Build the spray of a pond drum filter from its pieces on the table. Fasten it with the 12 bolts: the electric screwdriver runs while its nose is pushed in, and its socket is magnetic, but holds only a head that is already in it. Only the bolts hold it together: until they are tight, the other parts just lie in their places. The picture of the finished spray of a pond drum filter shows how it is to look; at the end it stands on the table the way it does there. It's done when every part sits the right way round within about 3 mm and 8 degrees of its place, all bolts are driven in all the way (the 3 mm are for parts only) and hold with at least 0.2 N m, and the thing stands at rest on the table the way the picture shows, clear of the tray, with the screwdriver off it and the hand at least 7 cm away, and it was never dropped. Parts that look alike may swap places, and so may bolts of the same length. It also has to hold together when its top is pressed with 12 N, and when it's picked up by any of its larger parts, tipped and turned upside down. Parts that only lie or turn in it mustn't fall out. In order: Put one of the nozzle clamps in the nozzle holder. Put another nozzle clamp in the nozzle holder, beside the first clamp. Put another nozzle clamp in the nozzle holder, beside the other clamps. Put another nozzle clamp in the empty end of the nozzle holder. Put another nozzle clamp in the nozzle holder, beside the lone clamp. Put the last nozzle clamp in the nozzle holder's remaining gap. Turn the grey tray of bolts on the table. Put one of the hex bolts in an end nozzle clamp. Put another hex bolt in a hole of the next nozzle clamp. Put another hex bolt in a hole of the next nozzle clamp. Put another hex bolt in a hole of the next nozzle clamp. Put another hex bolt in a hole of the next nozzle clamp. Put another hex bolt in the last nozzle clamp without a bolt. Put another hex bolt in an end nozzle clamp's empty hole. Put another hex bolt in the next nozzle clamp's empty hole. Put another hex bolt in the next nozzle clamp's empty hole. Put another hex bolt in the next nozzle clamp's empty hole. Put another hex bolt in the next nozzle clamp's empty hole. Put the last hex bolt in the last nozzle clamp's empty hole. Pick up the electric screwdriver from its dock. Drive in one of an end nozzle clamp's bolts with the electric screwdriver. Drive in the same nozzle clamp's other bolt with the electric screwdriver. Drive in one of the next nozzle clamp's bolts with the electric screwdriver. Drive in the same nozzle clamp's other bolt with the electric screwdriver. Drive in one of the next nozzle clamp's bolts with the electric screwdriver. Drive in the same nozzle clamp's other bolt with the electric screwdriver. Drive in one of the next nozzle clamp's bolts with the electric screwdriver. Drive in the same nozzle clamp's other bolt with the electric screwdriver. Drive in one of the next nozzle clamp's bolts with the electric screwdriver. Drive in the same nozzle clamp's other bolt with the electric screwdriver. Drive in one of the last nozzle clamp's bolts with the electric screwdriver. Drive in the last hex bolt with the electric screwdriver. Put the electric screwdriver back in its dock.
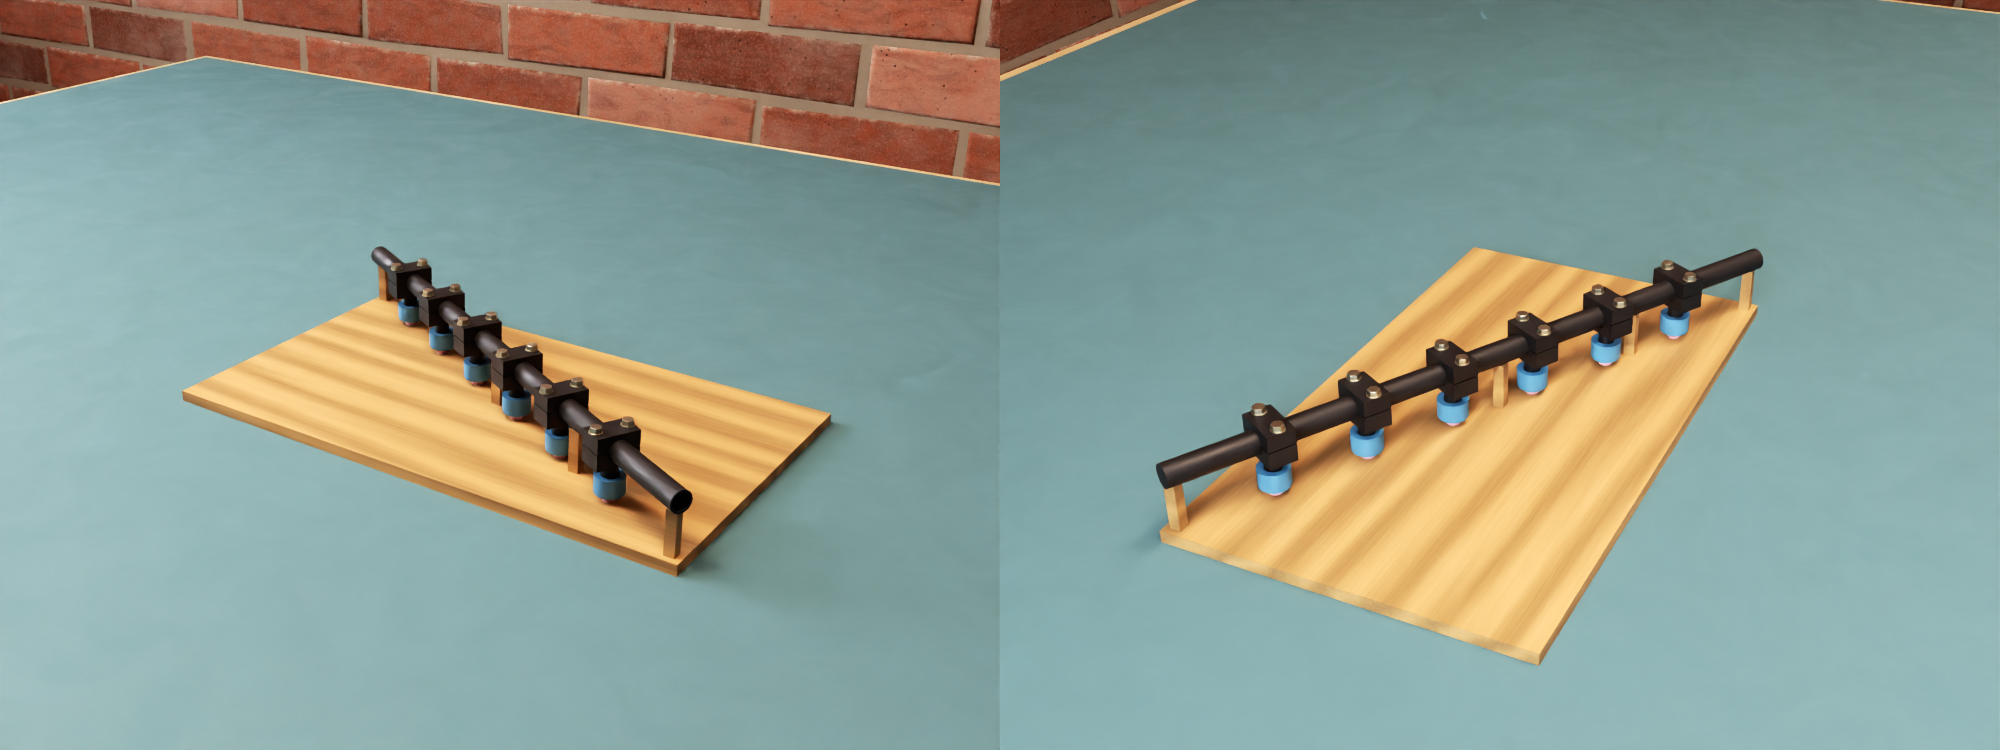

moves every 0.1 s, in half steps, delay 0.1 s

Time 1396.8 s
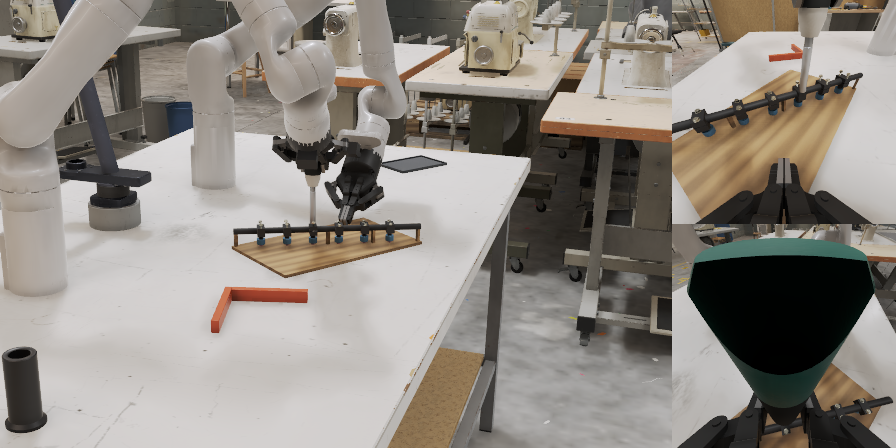C518 R488605650505564576600500493030e444495622 L504638673475558422405501532000e515515722

hold
hold
hold
hold
hold
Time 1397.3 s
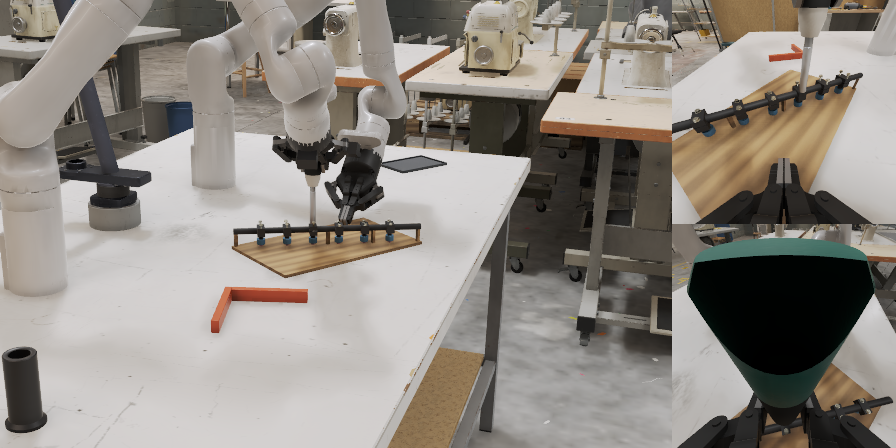C518 R488605650505564576600500493030e444495622 L504638673475558422405501532000e515515722

hold
hold
hold
hold
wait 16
R500504500
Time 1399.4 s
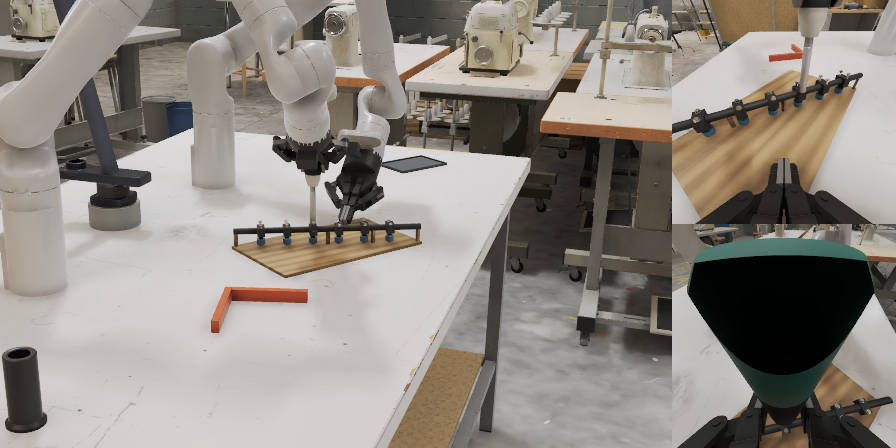C518 R488605650505564576600500493030e444495622 L504638673475558422405501532000e515515722

R500500500
R498494501
R498488501
R498482501
R501472497
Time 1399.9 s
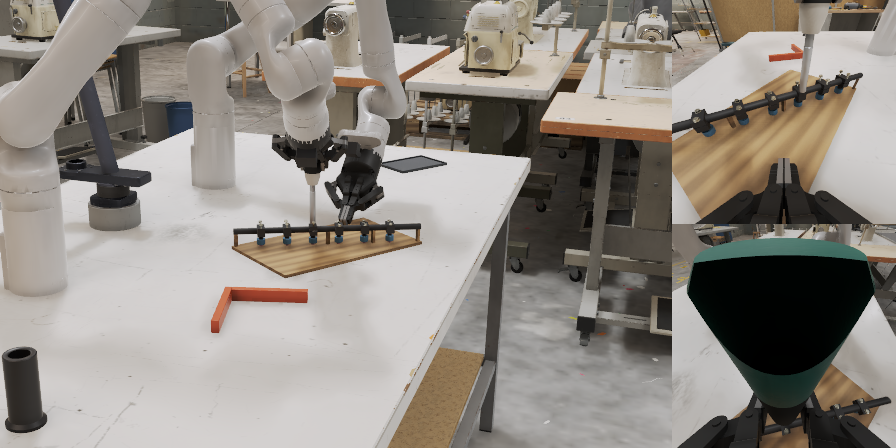C518 R488604650506565576600499493030e443494622 L504638673475558422405501532000e515515722

R501470491
R501482485
R502494482
R505496483
R503498490
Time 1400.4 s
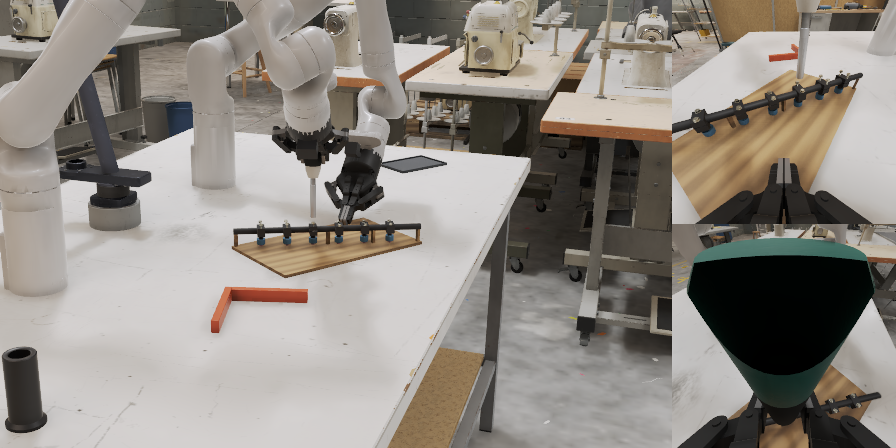C518 R489600647505565576600500493030e441492620 L504638673475558422405501532000e515515722

hold
hold
hold
hold
hold
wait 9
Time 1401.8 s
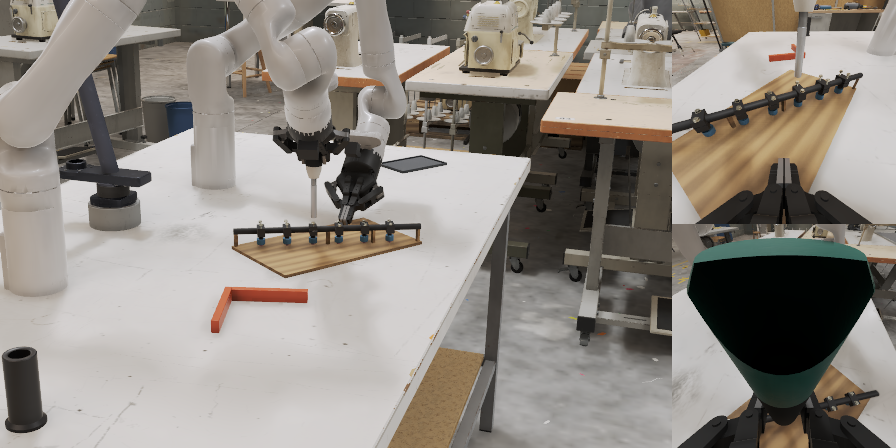C518 R489600646505565576600500493030e442492619 L504638673475558422405501532000e515515722

hold
hold
hold
hold
hold
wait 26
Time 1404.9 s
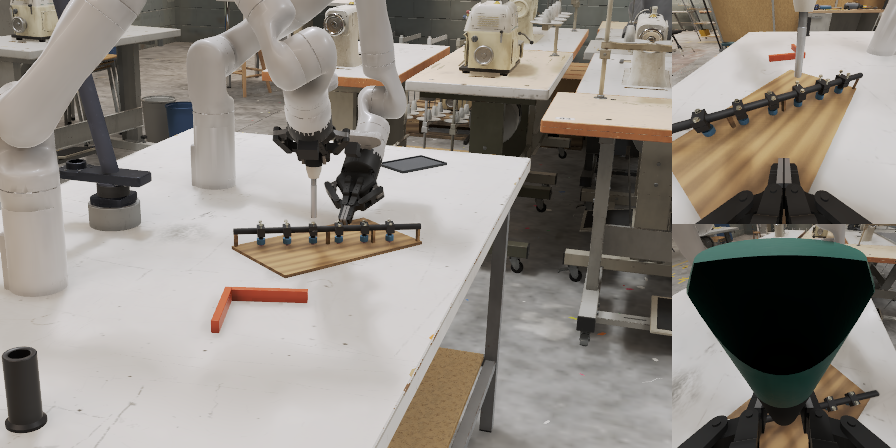C518 R489600646505565576600500493030e442492619 L504638673475558422405501532000e515515722

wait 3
R500502500
R499504498
R499506498
R500506500
R501506502
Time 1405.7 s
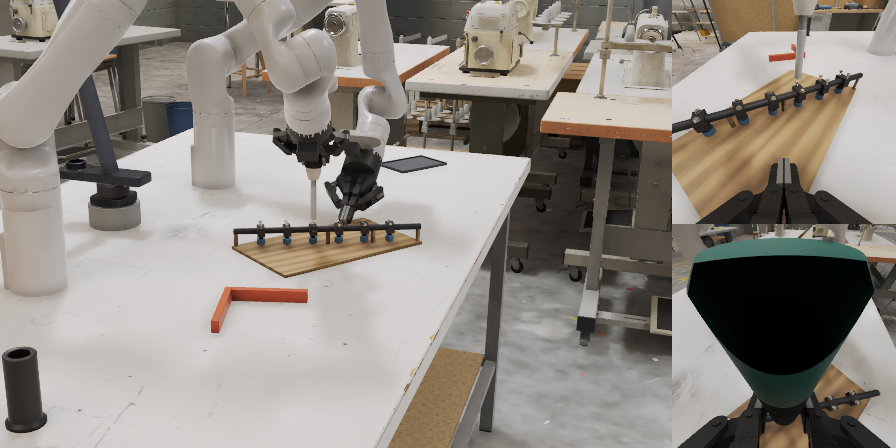C518 R489601646505565576600500493030e442492619 L504638673475558422405501532000e515515722

R500506500
R502504499
hold
R500502500
hold
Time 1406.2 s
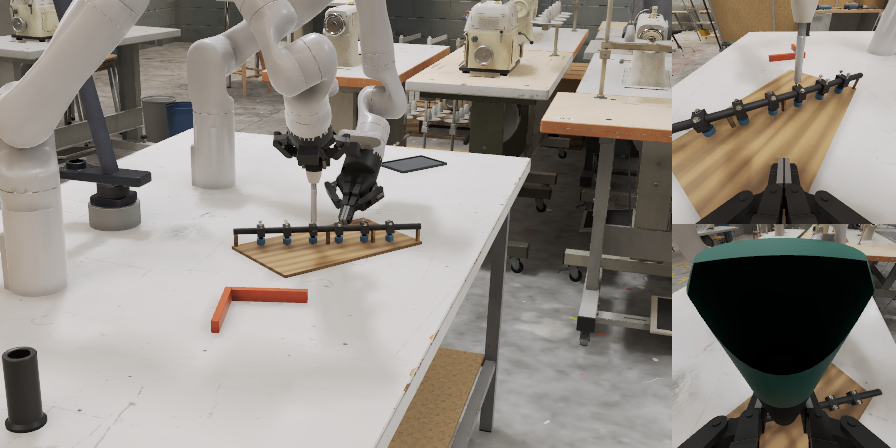C518 R489602646505565576600500493030e443493619 L504638673475558422405501532000e515515722

R499504498
hold
hold
hold
hold
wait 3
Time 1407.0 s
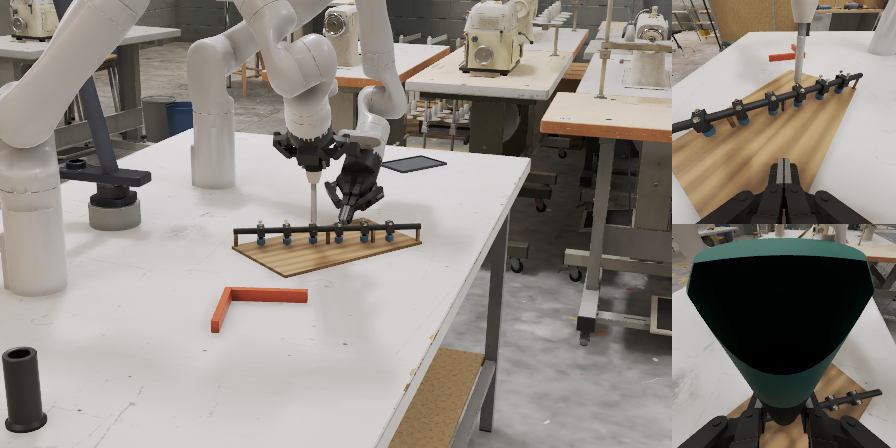C518 R489603646505565576600500493030e443493619 L504638673475558422405501532000e515515722

hold
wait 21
R499504498
hold
hold
R501504497
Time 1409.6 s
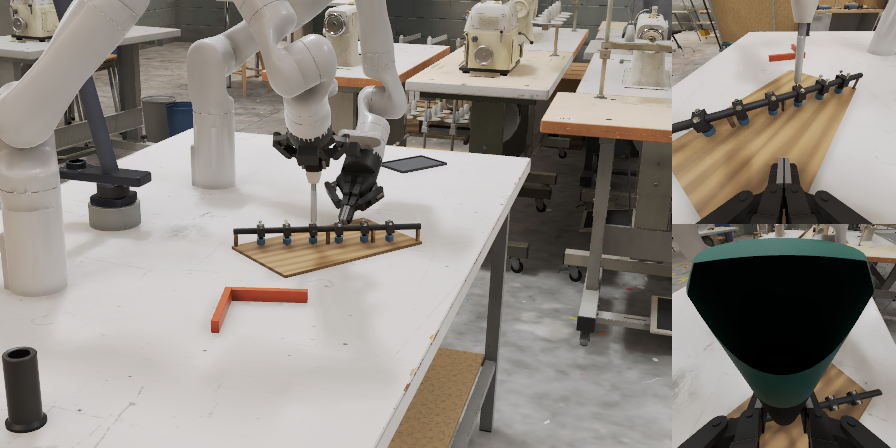C518 R489603646505565576600500493030e443493619 L504638673475558422405501532000e515515722

R501506497
R503508497
hold
R503510497
hold
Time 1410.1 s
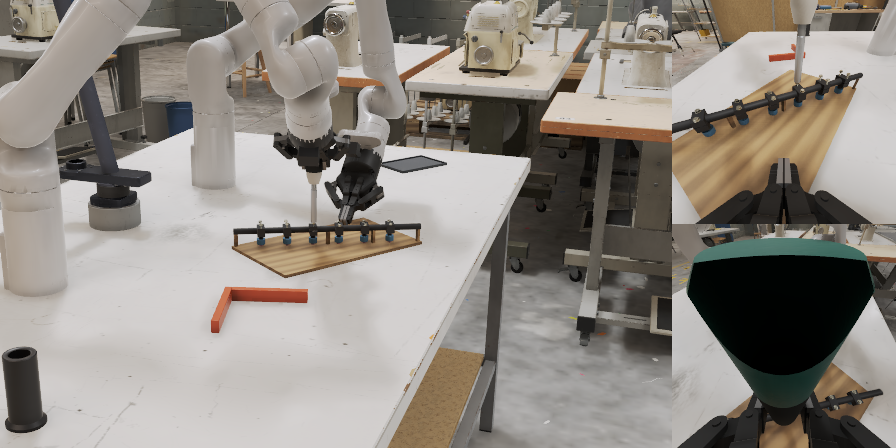C518 R489603646505564576600500494030e444494619 L504638673475558422405501532000e515515722

R502510495
R501510496
R501510497
hold
hold
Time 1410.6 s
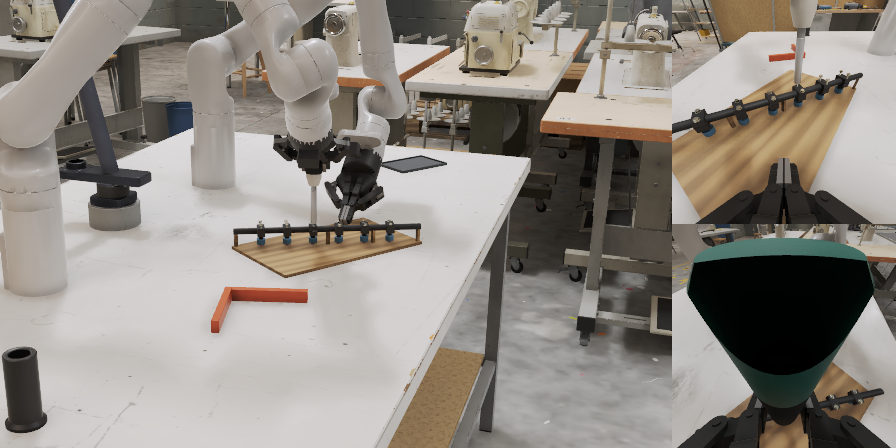C518 R489604646505564576600500493030e445494619 L504638673475558422405501532000e515515722

hold
hold
hold
hold
hold
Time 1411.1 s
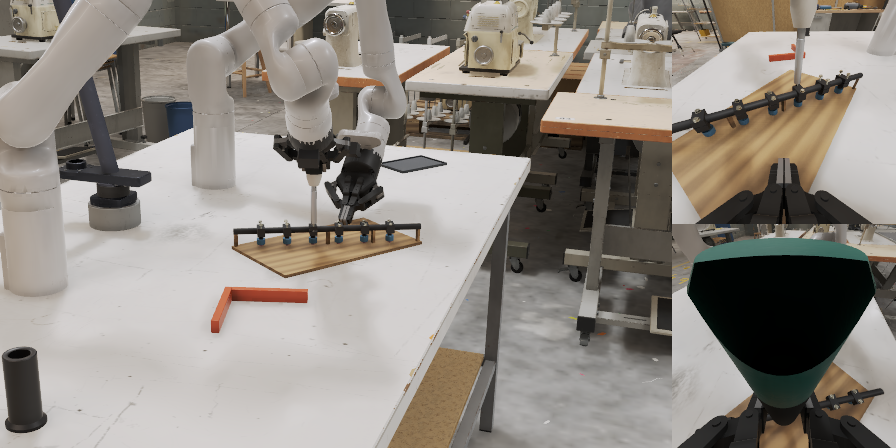C518 R489604646505564576600500494030e445494619 L504638673475558422405501532000e515515722

hold
R501508496
R501508496
hold
hold
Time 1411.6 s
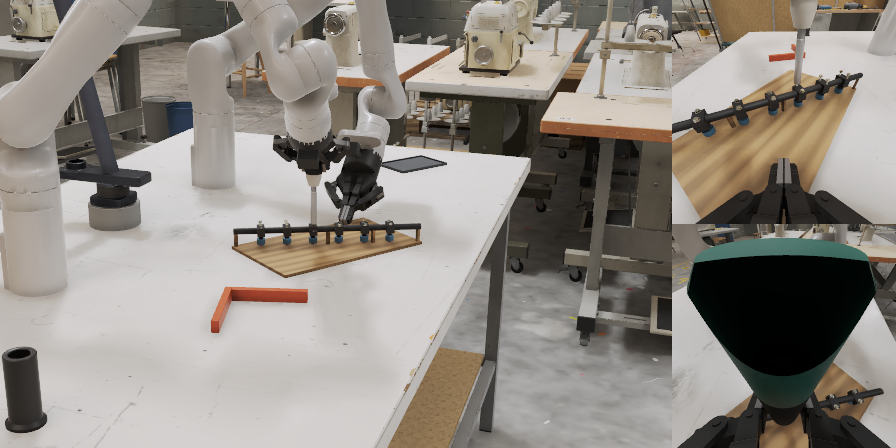C518 R489604646505564577600500493030e445494619 L504638673475558422405501532000e515515722

hold
R499508498
R499510498
hold
hold
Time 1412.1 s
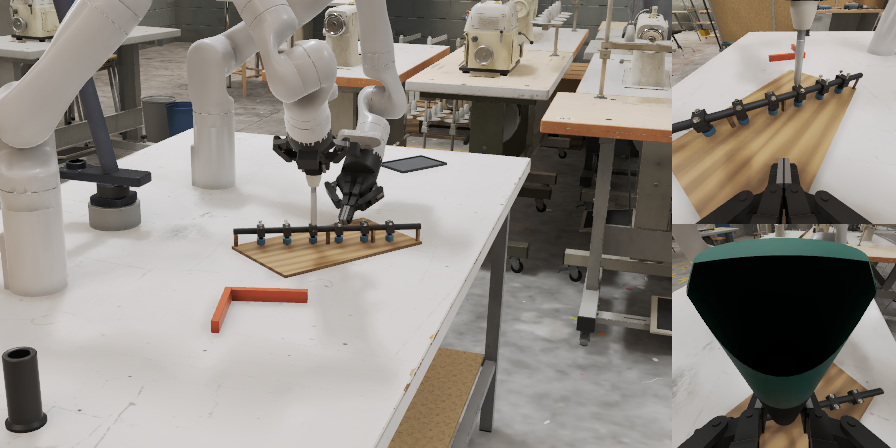C518 R489604646505564577600500493030e445494619 L504638673475558422405501532000e515515722

hold
hold
hold
hold
hold
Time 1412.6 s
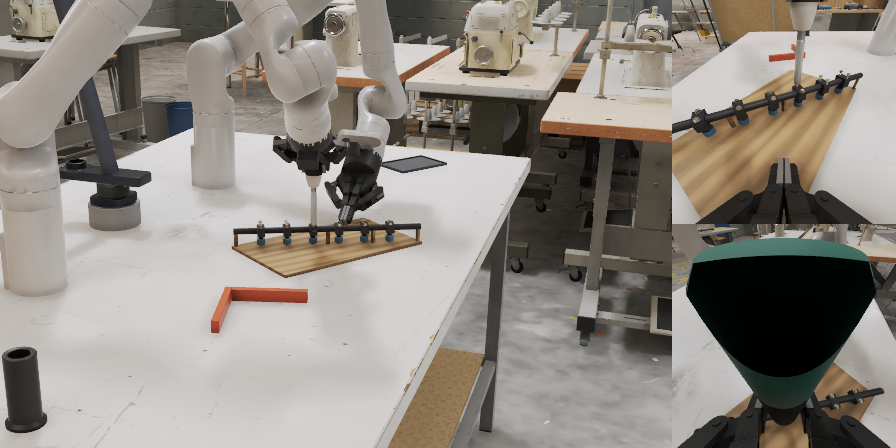C518 R489604646505564576600500493030e445494619 L504638673475558422405501532000e515515722

R501508497
hold
hold
R501508497
R501510497
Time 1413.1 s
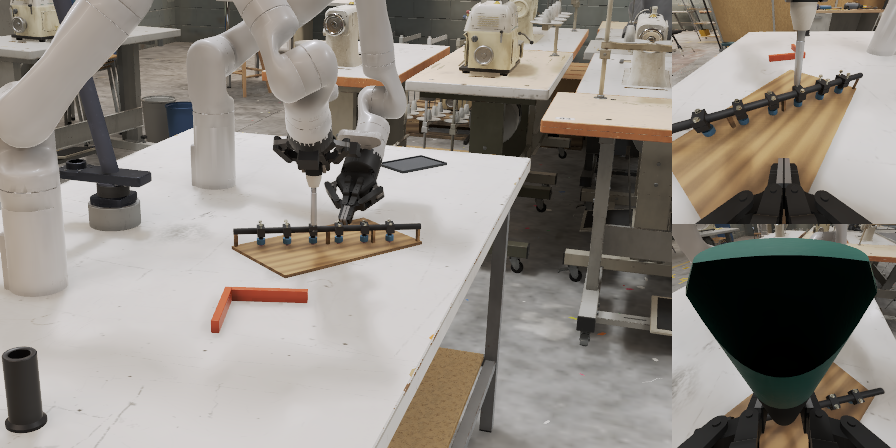C518 R489604646505564576600500493030e445494619 L504638673475558422405501532000e515515722

hold
hold
hold
hold
hold
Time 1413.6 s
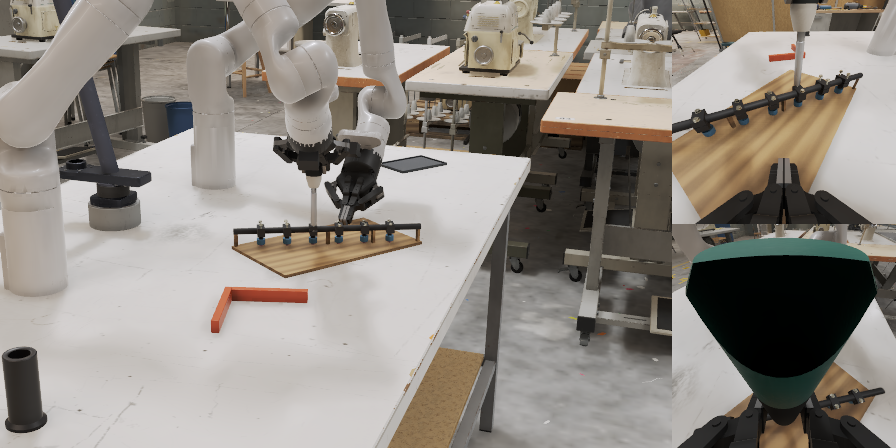C518 R489604646505564577600500494030e445495619 L504638673475558422405501532000e515515722

R500508500
R499508498
hold
hold
hold
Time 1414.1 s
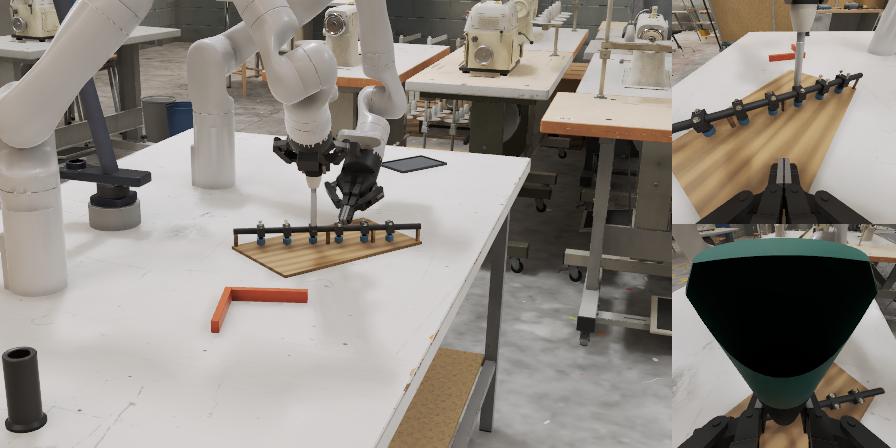C518 R489605646505564576600500493030e445495618 L504638673475558422405501532000e515515722

R501508497
R501510497
hold
hold
hold
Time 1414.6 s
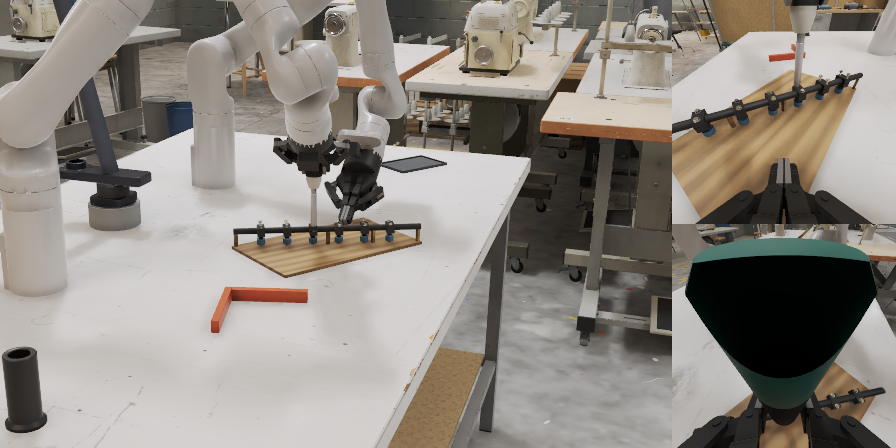C518 R489605646505565576600500494030e445495619 L504638673475558422405501532000e515515722

hold
R502510499
hold
hold
hold
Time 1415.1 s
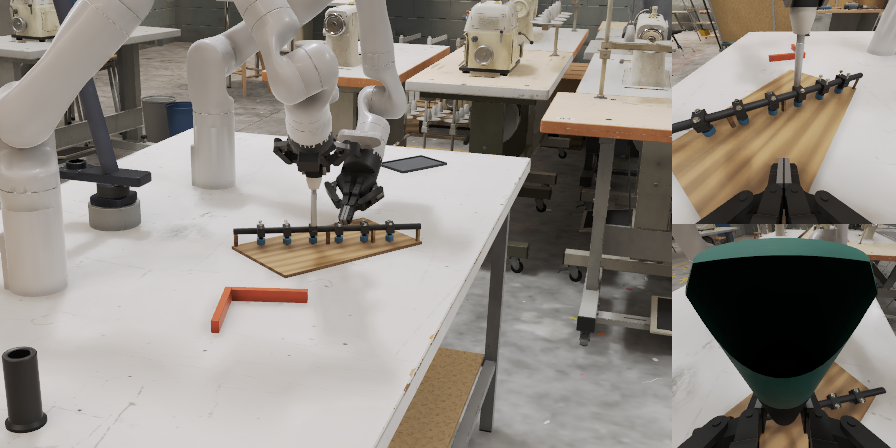C518 R489605646505565576600500494030e445495619 L504638673475558422405501532000e515515722

hold
hold
hold
hold
hold
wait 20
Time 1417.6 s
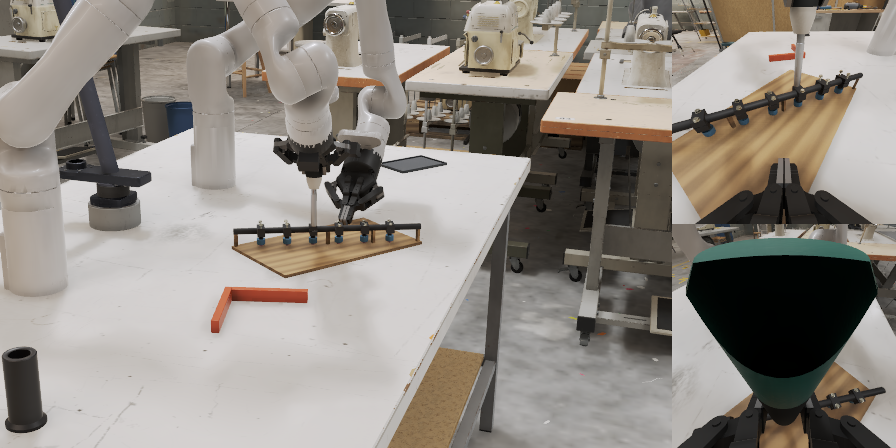C518 R489605646505565576600500493030e445495619 L504638673475558422405501532000e515515722

hold
hold
hold
hold
hold
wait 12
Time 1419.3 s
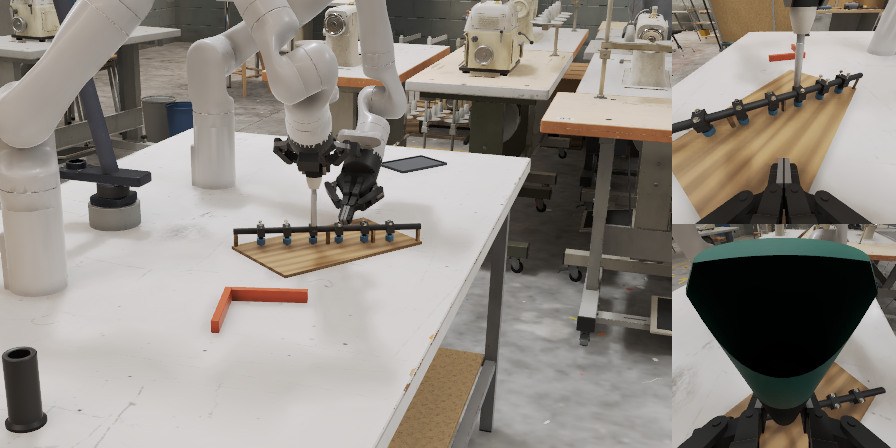C518 R489605646505565576600500493030e445495619 L504638673475558422405501532000e515515722

hold
hold
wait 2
R501506497
R499502498
R499496498
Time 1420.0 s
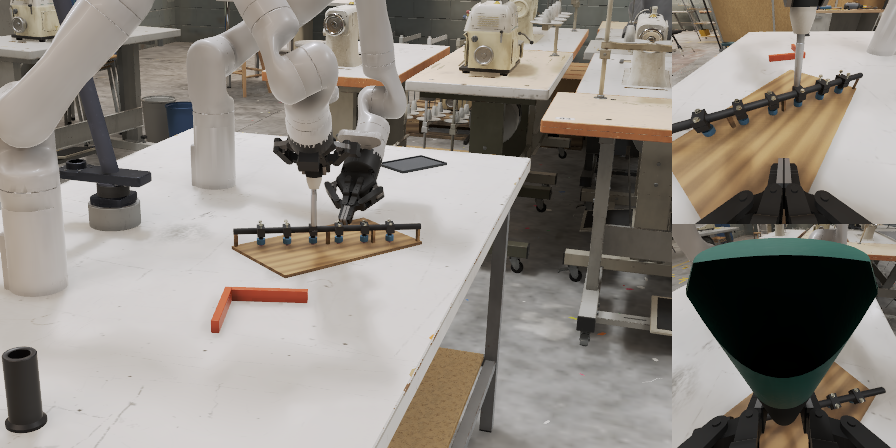C518 R489605646505565576600500493030e445495619 L504638673475558422405501532000e515515722

R499490498
R497484499
R493476498e482486504
R482474498
R471488496
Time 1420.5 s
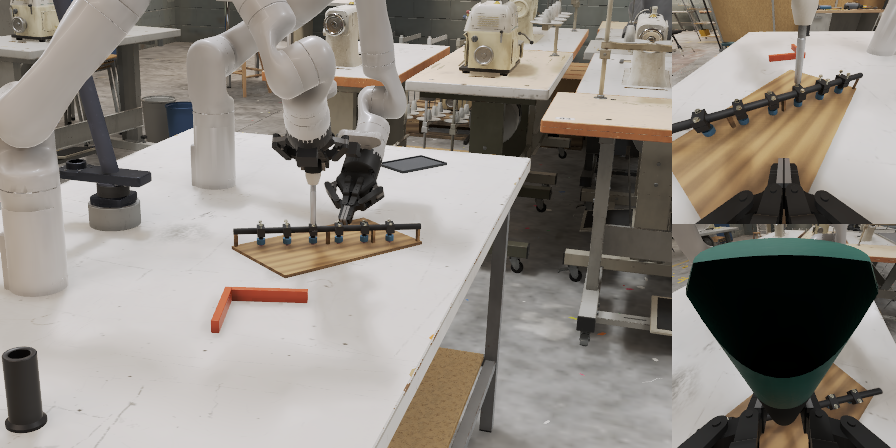C518 R488602646506565576600500493030e443493619 L504638673475558422405501532000e515515722

R461494497
R456496497
R461498497
R471500497
R486500497
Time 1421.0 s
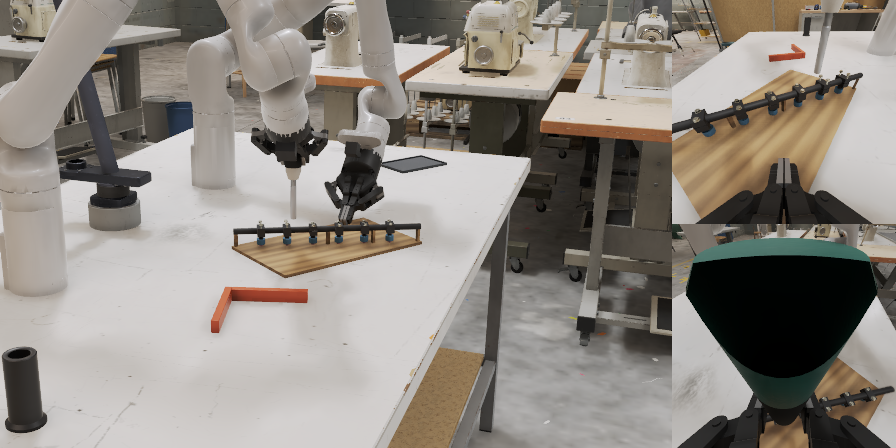C518 R479601645506565576600500493030e437488618 L504638673475558422405501532000e515515722

hold
R499498498
hold
hold
hold
hold
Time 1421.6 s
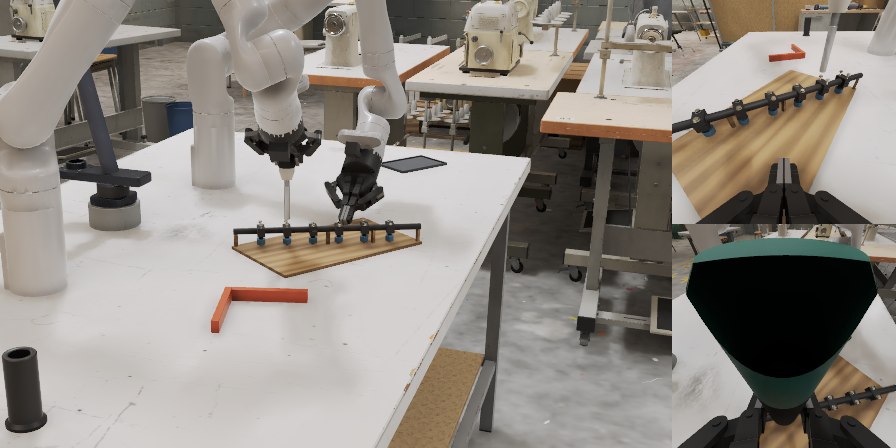C518 R477601644505565576600500493030e437488617 L504638673475558422405501532000e515515722

hold
hold
hold
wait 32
R499502498
R501506497
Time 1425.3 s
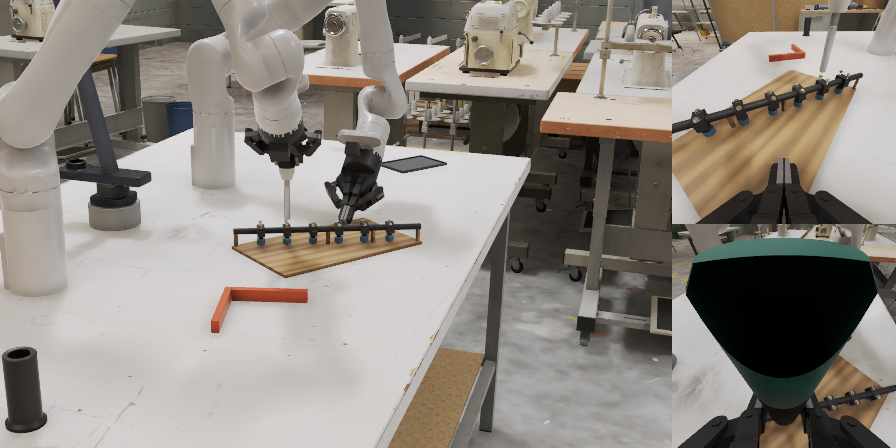C518 R477601644505565576600500493030e437488617 L504638673475558422405501532000e515515722

R501508497
R499506498
R500504500
R500504500
R502504499
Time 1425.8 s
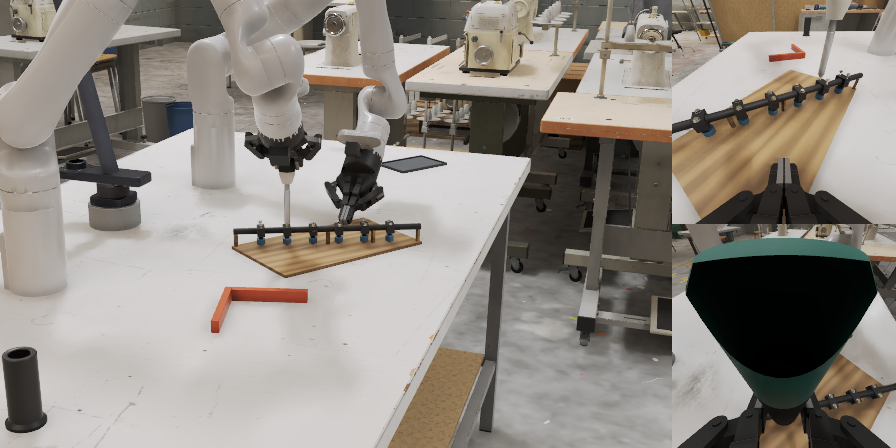C518 R477602644505565576600500493030e438489617 L504638673475558422405501532000e515515722

R502504499
R502504499
R501504502
hold
hold
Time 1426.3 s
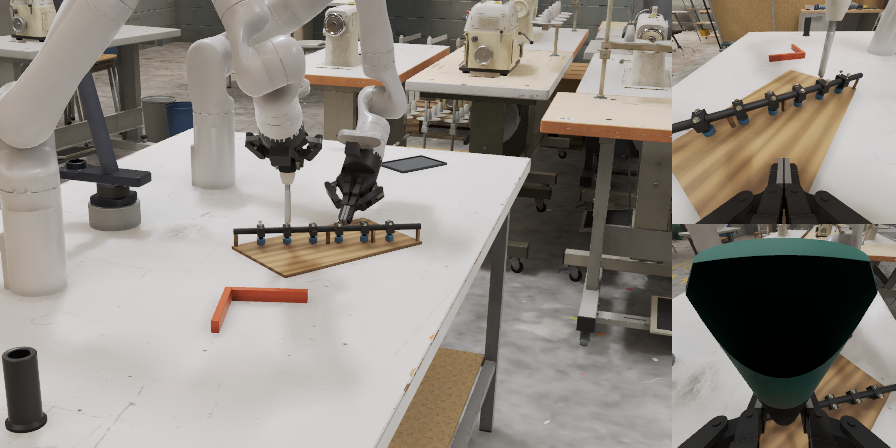C518 R477603644505565576600500493030e439489617 L504638672475558422405501532000e515515722

R500504500
hold
hold
hold
hold
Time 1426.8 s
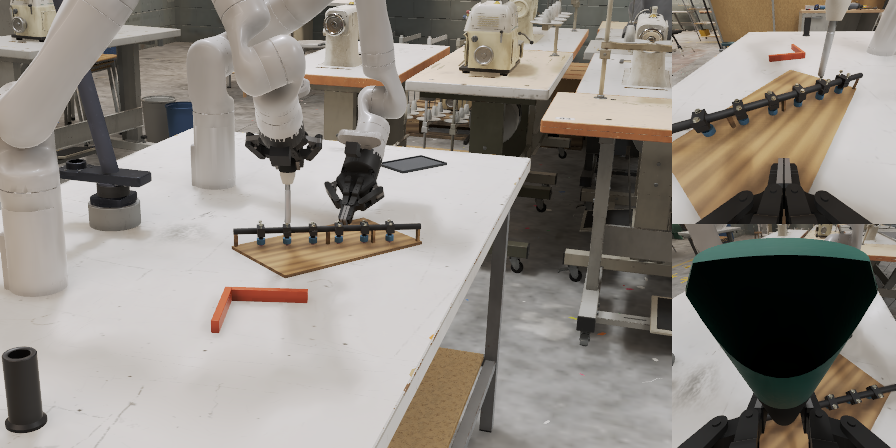C518 R477603644505565576600500493030e438489617 L504638672475558422405501532000e515515722

hold
hold
hold
hold
hold
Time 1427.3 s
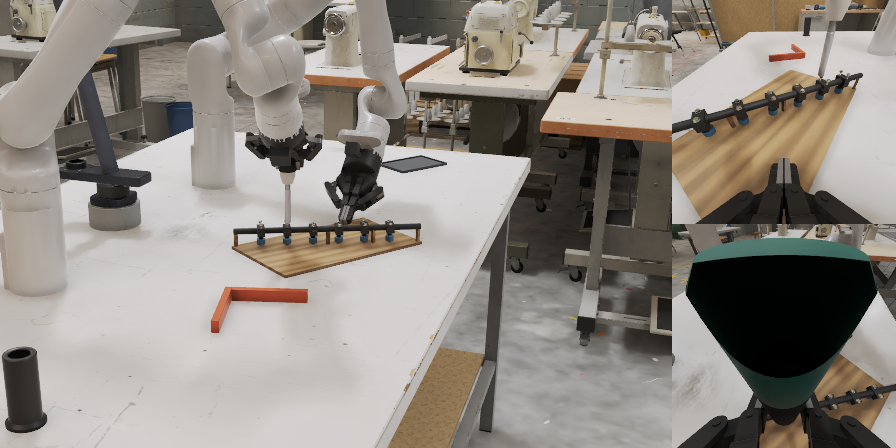C518 R477603644505565576600500493030e438489617 L504638672475558422405501532000e515515722

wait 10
R500506500
hold
hold
R500506500
R500508500
R499510498
R499510498
R498510501
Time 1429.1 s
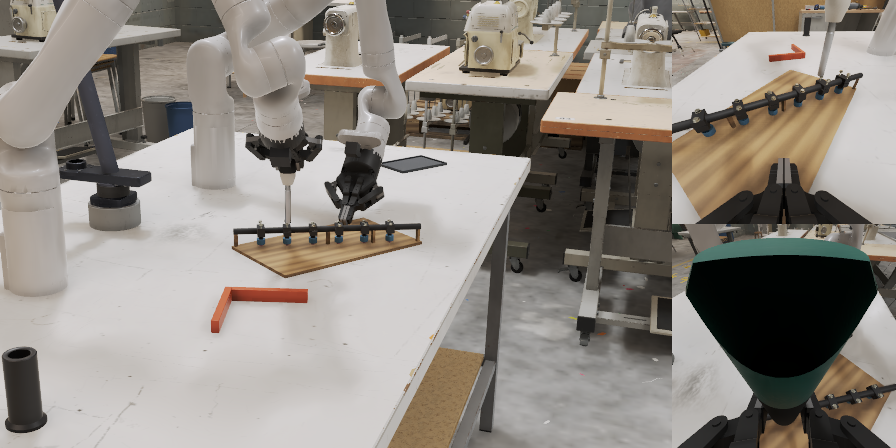C518 R477603644505565576600500493030e439489617 L504638672475558422405501532000e515515722

R499510503
R499510504
hold
hold
hold
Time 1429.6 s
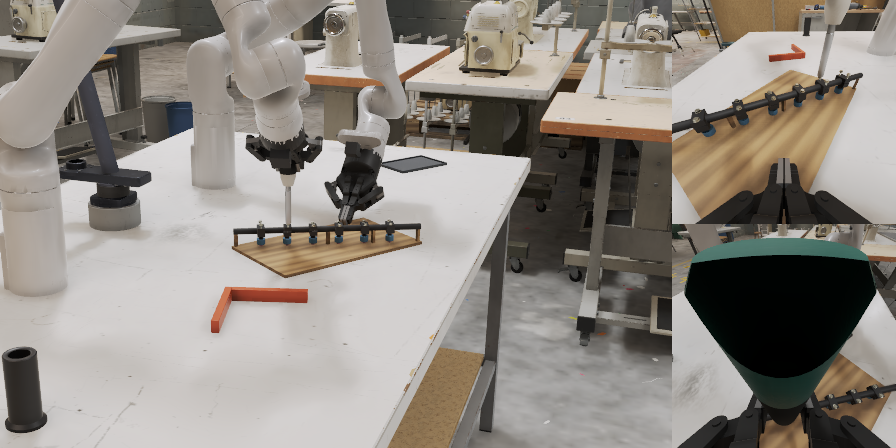C518 R477604644506565576600499493030e439489617 L504638672475558422405501532000e515515722

hold
R498508501
R498510501
hold
R496508499
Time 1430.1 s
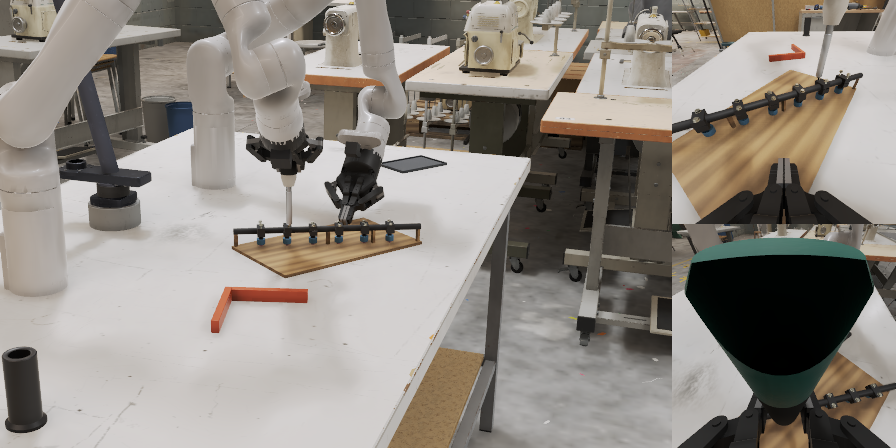C518 R478604644506565576600499493030e439490617 L504638672475558422405501532000e515515722

R496508499
hold
hold
hold
hold
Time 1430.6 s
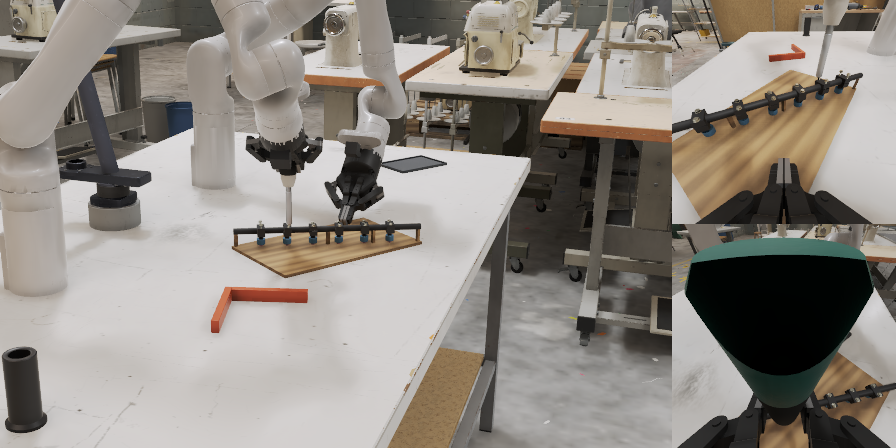C518 R477604644506565576600499493030e439490617 L504638672475558422405501532000e515515722

hold
hold
hold
hold
R498510501
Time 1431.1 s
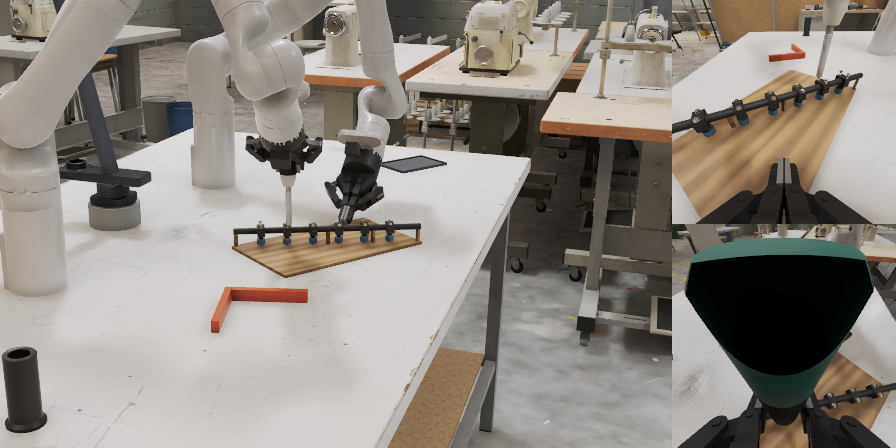C518 R477604644506564576600499493030e440490617 L504638672475558422405501532000e515515722

hold
R498512501
hold
hold
hold
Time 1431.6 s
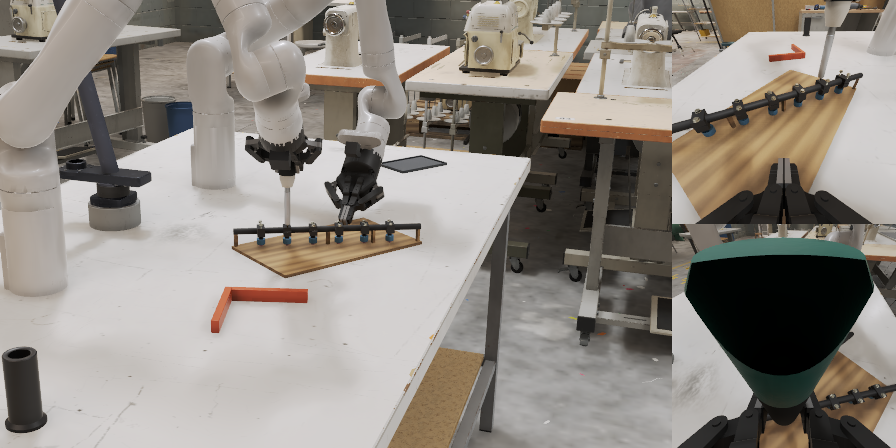C518 R477604644505564576600500493030e440490617 L504638672475558422405501532000e515515722

hold
hold
R499510498
hold
hold
